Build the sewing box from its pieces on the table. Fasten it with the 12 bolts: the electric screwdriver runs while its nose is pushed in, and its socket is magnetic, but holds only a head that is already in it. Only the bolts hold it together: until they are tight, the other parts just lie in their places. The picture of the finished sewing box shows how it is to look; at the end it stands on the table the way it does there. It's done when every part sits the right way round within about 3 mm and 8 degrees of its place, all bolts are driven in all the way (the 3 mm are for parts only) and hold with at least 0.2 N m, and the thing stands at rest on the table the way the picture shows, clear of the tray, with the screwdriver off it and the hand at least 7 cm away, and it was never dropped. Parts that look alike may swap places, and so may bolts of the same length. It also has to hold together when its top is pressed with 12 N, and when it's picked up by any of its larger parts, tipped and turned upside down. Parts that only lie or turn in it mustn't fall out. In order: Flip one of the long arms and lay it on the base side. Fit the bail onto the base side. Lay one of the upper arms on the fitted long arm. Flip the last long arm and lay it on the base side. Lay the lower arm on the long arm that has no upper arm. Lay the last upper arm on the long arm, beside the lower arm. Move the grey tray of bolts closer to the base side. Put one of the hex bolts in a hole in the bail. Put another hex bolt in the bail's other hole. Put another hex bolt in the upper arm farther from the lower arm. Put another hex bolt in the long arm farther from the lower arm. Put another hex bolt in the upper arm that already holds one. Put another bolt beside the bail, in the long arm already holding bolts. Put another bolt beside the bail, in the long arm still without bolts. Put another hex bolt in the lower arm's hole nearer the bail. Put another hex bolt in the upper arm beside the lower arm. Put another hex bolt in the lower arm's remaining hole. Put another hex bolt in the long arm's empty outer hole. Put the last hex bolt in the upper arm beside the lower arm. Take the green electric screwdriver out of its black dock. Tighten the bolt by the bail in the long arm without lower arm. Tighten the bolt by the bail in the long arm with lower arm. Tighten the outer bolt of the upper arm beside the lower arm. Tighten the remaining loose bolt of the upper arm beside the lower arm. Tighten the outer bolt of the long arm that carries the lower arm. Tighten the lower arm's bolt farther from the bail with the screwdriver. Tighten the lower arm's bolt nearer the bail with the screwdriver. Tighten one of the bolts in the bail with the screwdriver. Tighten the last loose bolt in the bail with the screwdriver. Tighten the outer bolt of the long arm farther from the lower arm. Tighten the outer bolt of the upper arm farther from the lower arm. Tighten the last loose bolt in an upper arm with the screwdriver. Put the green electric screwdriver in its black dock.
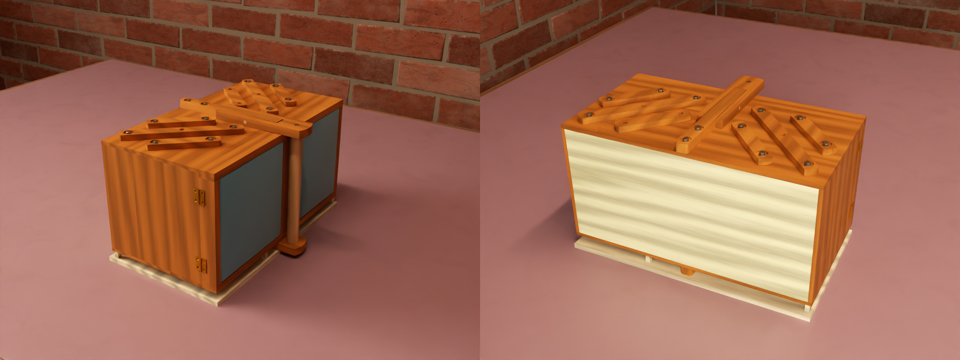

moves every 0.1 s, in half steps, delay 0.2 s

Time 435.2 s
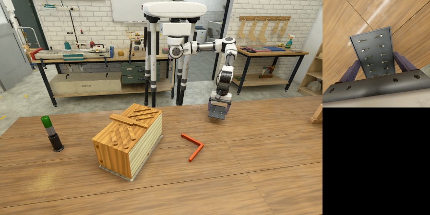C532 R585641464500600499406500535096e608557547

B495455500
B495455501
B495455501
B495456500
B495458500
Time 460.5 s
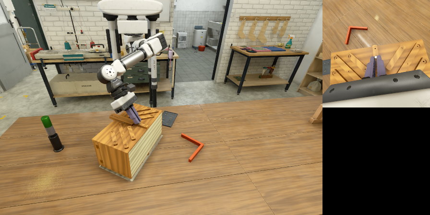C532 R476607391552582476464495407006e495543480

hold
hold
hold
hold
hold
hold
hold
R500502502
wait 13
R500500500500500500514
R500500500500500500506
hold
hold
hold
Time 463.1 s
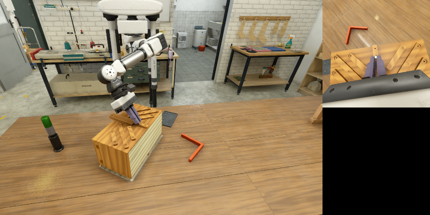C532 R476607391552582475464495407017e495543480

hold
R500496500
R500488500
R505476507
R513464518
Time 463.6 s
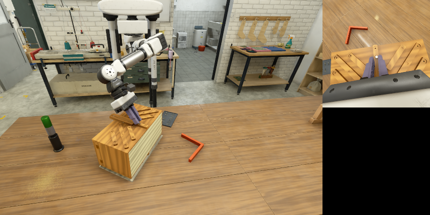C532 R476606391552582475464495407012e495542480

R521458534500500502500
R530456553503500507500e553480545
R538458567506500513503
R546470578511500522500
R549484585513502531500
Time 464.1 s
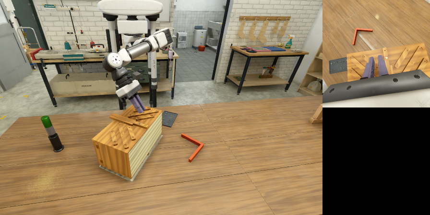C532 R483595402548585477464494407012e506537490

R549498587518502539500
R546510589519500544500
R548522589521500546500e569538584
R548532589521502546500
R545542582521502546500
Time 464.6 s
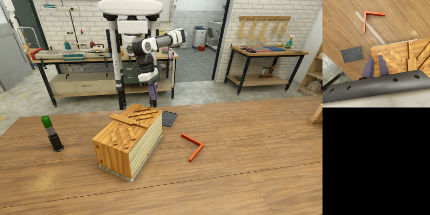C532 R495595425516598490465496406015e527541512

R542550576521500546500
R541556570521500546500
R540562565521502546500e526574551
R537572561519502546500
R533582556519500546500
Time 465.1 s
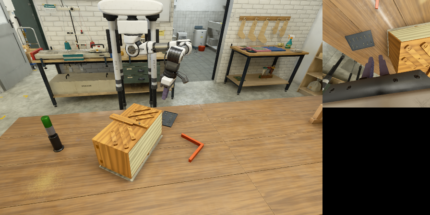C532 R507608445474596508465498406015e538560529

R532590552519500546500
R529588543519502544500e497576508
R522592538516502537500
R518590529514502529500
R515584523509500520500
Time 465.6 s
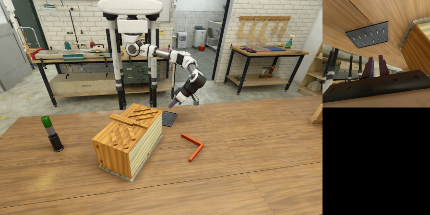C532 R515632458438576523465499406015e538582534

R511572518506500513500e487538492
R508552513
R503530507
R502512502
hold
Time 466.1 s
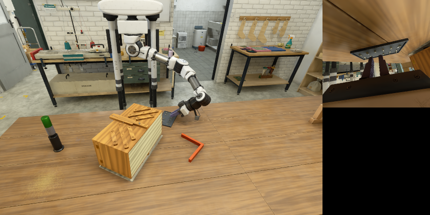C532 R518648463431567526464500407015e535592533

R500500500
hold
hold
hold
hold
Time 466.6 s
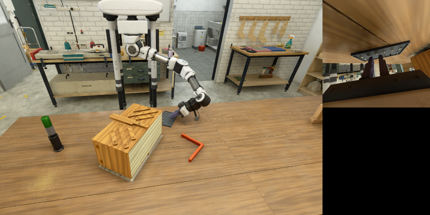C532 R518648463431567526464500407015e535592533

hold
hold
hold
hold
hold
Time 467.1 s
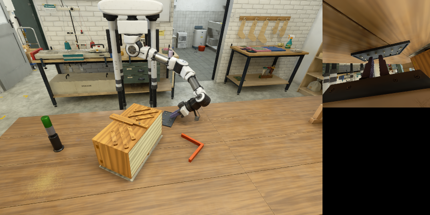C532 R518648463431567526464500407015e535592533

hold
hold
hold
hold
hold
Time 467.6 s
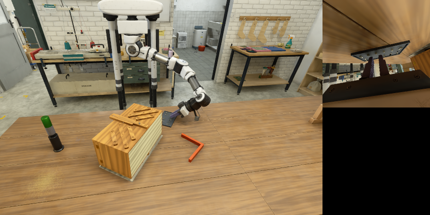C532 R518648463431567526464500407015e535592533

hold
hold
hold
hold
hold
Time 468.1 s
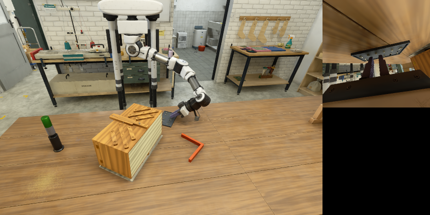C532 R518648463431567526464500407015e535592533

hold
hold
hold
R500500500500500500497
R498502500500502500507
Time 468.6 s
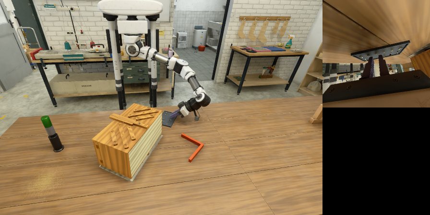C532 R518648463431567526464500407015e535592533

R498504498500506500500
R498508498500508500500
R498510498
R500510498500502500500
R500510500
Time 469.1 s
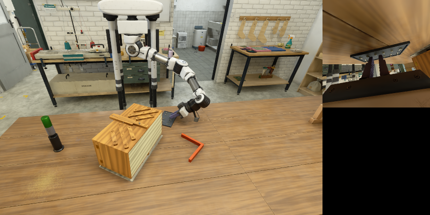C532 R517650462432567529461500408015e534592531

R500508500
R500506500
hold
hold
R500504500500500500488
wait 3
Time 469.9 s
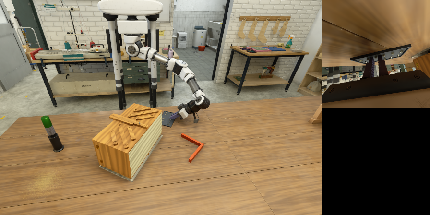C532 R517651462432567529460500408012e534593530

hold
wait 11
R500498498
R498490500
R497468495
R496444489e511454496
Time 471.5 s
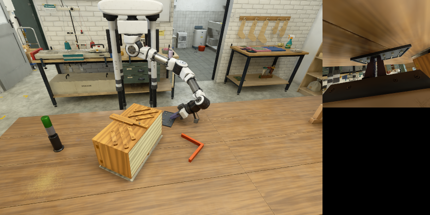C532 R517651462432567529460500408006e534593530

R493424481499500496500e514432490
R488410472496500487500
R484404463491500478500
R479402454487500469500e508422491
R474406447484500461500
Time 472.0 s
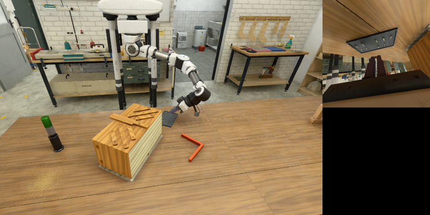C532 R515633457437572528460500408006e537578529

R471412443483498457500
R470418434481498454500e485410469
R467426428479498452500
R464434421479500452500
R461444415479500452500
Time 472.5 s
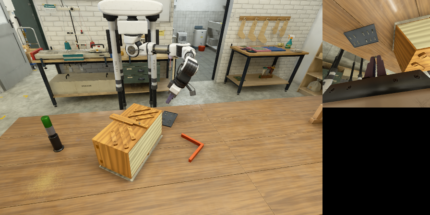C532 R508609442469594515461502408006e534554522

R459452412479498452500
R457460412480498450500
R456470410480498450500
R454482407479500452500
R456498408479500454500
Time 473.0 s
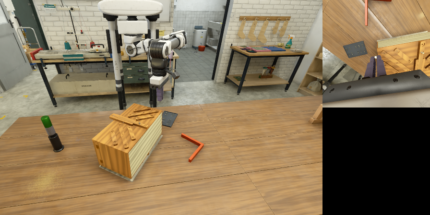C532 R497595419514599497463502407006e519538503

R458514406481500456500
R463530413483500465500e419512426
R469544426488500474500
R480546446492500485500
R489540466
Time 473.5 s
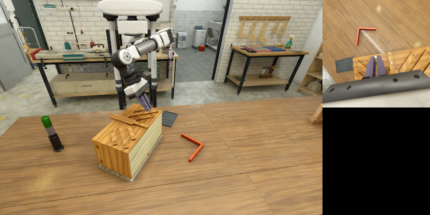C532 R486598395549585481464500407006e498539483

R495526483500500498500
hold
hold
R502502500
hold
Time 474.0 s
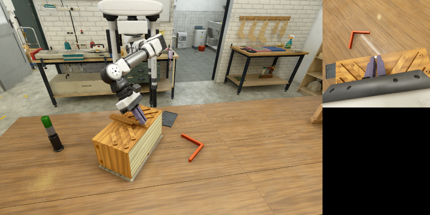C532 R483604388553582480464500407006e494544479

hold
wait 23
R500502500
R498506500
R498508498
R498506498
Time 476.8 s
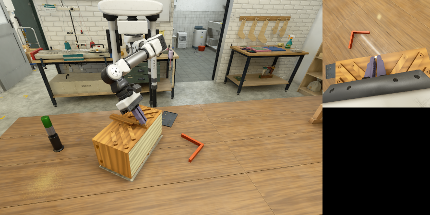C532 R483605388553582480464500407006e494544479

R500506500
hold
R500504500
R500506500
hold
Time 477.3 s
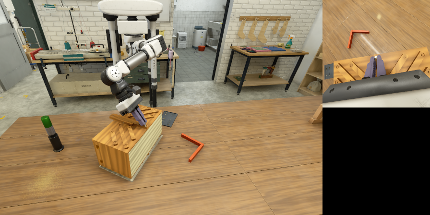C532 R483606388553582480464500407006e494545479

hold
hold
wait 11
R502500502
hold
hold
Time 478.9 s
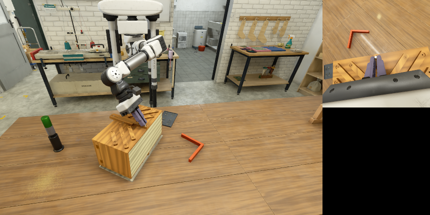C532 R483607388553582480464500407006e494545479

hold
hold
hold
hold
hold
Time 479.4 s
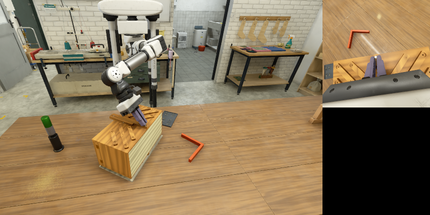C532 R483607388553582480464500407006e494545479

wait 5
R500500500500500500514
R500500500500500500506
hold
hold
hold
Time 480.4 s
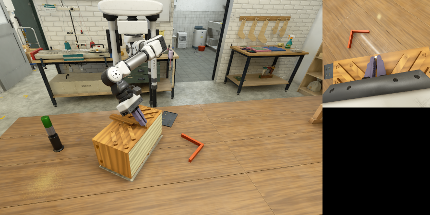C532 R483607388553582480464500407006e494545479

hold
hold
R500494500
R500486500
R503476507e505480507
R509466520
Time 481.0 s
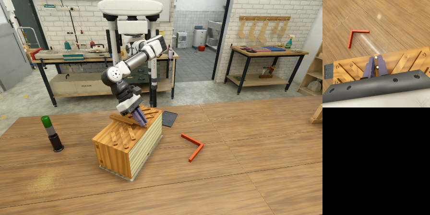C532 R483606388553582480464500407012e494545479

R518458537500500502500
R528454553501498506503
R533460570506498515500e568480558
R536472581508498526500
R537488587509498534500
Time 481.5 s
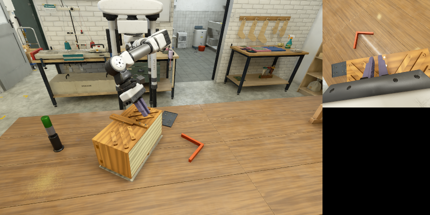C532 R487596397550584480464500407012e505537489

R536502589512498540500
R538516589515496547500
R541526588514496549500
R539536585514496549500e564552583
R538544581516496549500e552550579
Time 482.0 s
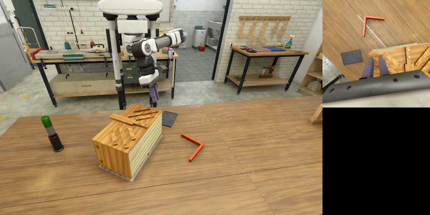C532 R497595421519598490467496406015e527543511

R535552574516498549500
R531558570517498547500
R528566565517496547500
R529574559517496547500e519582546
R528580553517498547500
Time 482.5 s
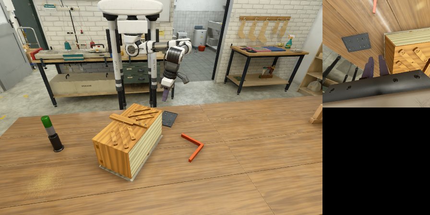C532 R506607439479598502471496404015e536557526

R525584547517498545500
R522588538515498543500
R520592529514498539500e488574498
R517588523512498528500
R514580516507498517500
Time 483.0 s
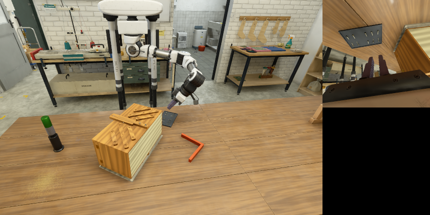C532 R513630453437577515475498403015e537584534

R508562513504500511500
R505544509
R504524503
hold
hold
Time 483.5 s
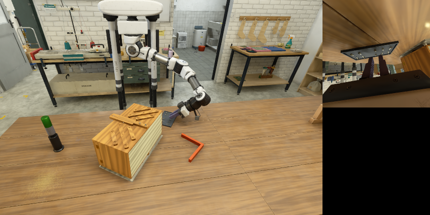C532 R516648457428567518476500403015e535593532

hold
R500500500
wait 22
R498502500500500500497
R498504500
R496508499500498500500
R496510499500498500507
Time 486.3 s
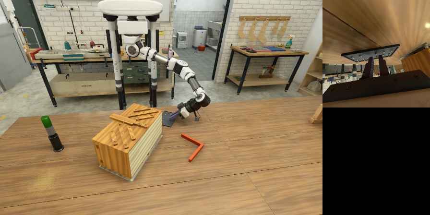C532 R516648457428567518476500403015e535593532

R498510500e498498498
R500508498
R500508498
R500508500
R500506500
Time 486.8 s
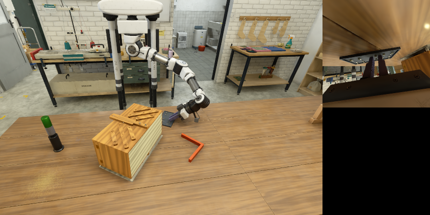C532 R515651457428567517477500403012e534594532

R500504500500500500488
hold
hold
hold
hold
hold
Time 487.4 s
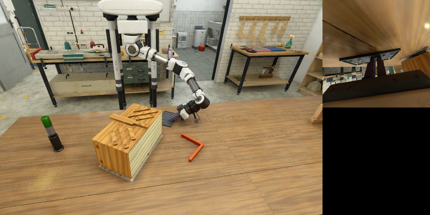C532 R515651457428567517476500403006e534594532

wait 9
R500502500
R500494500
R498482500
R495456493
R490434484
R488416476e508458487
R485406467498500500500
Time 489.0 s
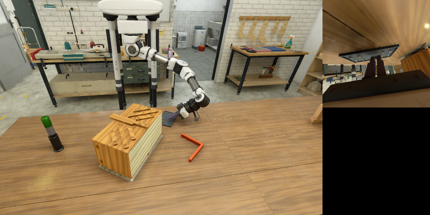C532 R514645456428567517477500403006e535591532

R480402460494502497500
R475406455489504492500
R468412450480508485500e501444480
R464416448471510479500
R458418445465514476500
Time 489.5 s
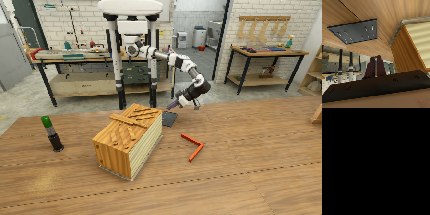C532 R509620446432572515474495403006e536577526

R457424438464516472500e494442477
R457432430462518470500
R453440426463518468500
R450444423465518466500
R446448422467518466500e470442450
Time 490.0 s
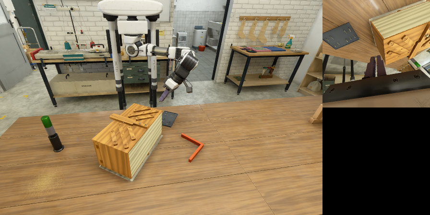C532 R498600429453588497457474414006e533562518

R444456418467520464500
R445464414470520463500
R445472412472520461500e449454439
R446480410472520461500
R446490408474520459500
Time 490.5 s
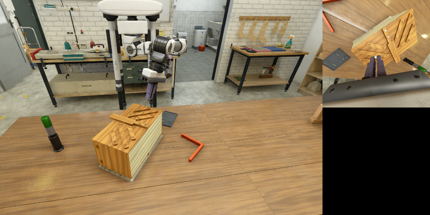C532 R483588407482595476433470432006e522549503

R444502408476520458500e431474436
R444516410476520458500
R445528414478518458500
R448544421483514465500
R453556426488510474500e425520447
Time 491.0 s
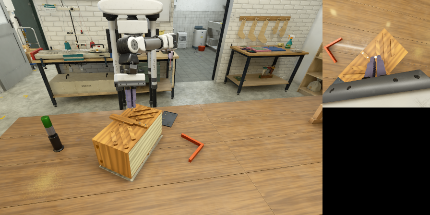C532 R468587383511589456413487453006e504543485

R464564437493506483500
R473564451495502491500
R483554469499500496500
R493540483
R499522492500500500500
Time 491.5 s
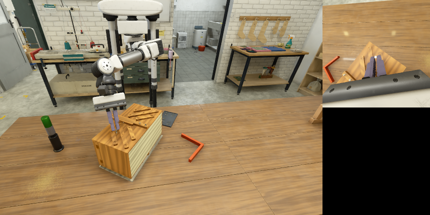C532 R457602366523582448409500459006e488551475

hold
hold
hold
hold
R500500500
